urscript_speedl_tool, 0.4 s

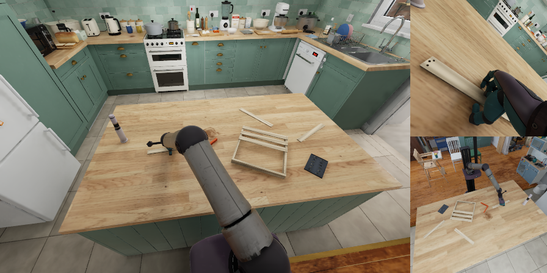R -223 794 667, 0 100 0, -20 0 98, 27, tips 16 18 106, 16 75 107, 7 43 74, -10 40 66, -21 39 59. Base. Camera 790, 0 71 71, 100 0 0

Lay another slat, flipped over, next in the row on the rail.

speedl(in_tool([0.000, 0.001, -0.003, 0.00, 0.00, 0.00]), a=5)
rq_move(203)
set_thumb([0.001, 0.012, 0.000])
set_index([0.002, -0.012, 0.001])
set_middle([0.000, 0.000, 0.000])
set_ring([0.000, 0.000, 0.000])
set_little([0.000, 0.000, 0.000])
set_base([0.000, 0.000, 0.000])
